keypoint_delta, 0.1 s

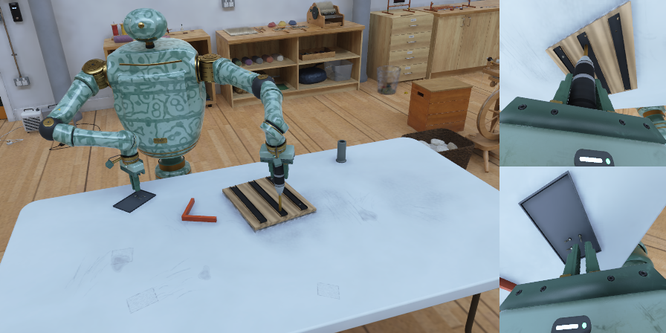R -512 850 1518, 0 100 0, -71 0 70, 11. L 66 715 1321, 7 96 26, -97 1 25, 37. Base. Camera 893, -2 46 89, 100 5 0

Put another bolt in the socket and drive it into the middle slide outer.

R500500500 L501503501509500496489501501 B500500500
